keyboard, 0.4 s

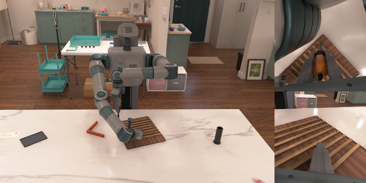R 45 985 1356, 37 46 81, 91 0 -41, 0. L -109 868 1453, 0 100 0, 24 -1 97, 27. Base. Camera 1775, 1 45 89, 100 -3 0

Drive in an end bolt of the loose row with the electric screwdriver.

L> x10
